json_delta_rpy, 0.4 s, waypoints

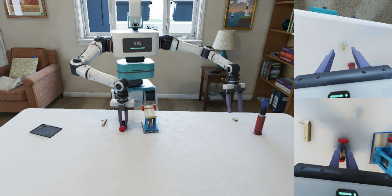R 501 -165 16, -1 0 -100, 28 96 0, 18. L 560 531 62, 34 -1 -94, 1 100 0, 64. Base. Camera 1511 -280 642, -89 22 -40, 24 97 0

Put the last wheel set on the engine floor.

{"right": {"position": {"x": 5.4, "y": 21.3, "z": 0.0}, "rotation": {"roll": -0.1, "pitch": -0.3, "yaw": -0.2}, "grip": 0.11}, "left": {"position": {"x": 0.4, "y": -0.6, "z": 0.3}, "rotation": {"roll": 0.5, "pitch": 0.3, "yaw": -0.3}}, "base": {"forward": -0.4, "left": -0.1, "turn_left": 0.0}}
